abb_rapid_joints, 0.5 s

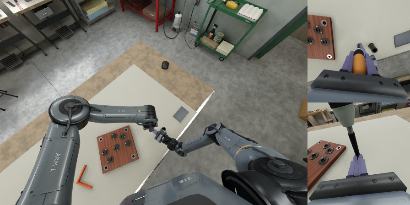R joints 23 24 -119 72 59 -14 -128, 316 -34 122, 75 53 -40, 57 -82 0, 3. L joints 84 -2 -124 99 -58 -12 7, 325 -27 265, 1 0 -100, -3 -100 0, 31. Torso joints 677. Base. Camera 213 -17 1024, 35 -11 -93, -30 -95 0
T_ROB_R: MoveAbsJ [22.6,23.8,-119.3,71.8,59.5,-14.5,-127.7], vmax, fine, tool0;
T_ROB_R: g_MoveTo 2.6;
T_ROB_L: MoveAbsJ [83.5,-2.1,-123.7,98.6,-57.9,-11.8,7.5], vmax, fine, tool0;
T_ROB_L: g_MoveTo 31.3;
Set_torso [676.7];
Set_base [0.0,0.0,0.0];

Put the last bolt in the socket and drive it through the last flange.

T_ROB_R: g_MoveTo 9.5;
T_ROB_L: MoveAbsJ [83.5,-2.0,-123.7,98.6,-57.7,-11.8,7.4], vmax, fine, tool0;
T_ROB_L: g_MoveTo 0.3;
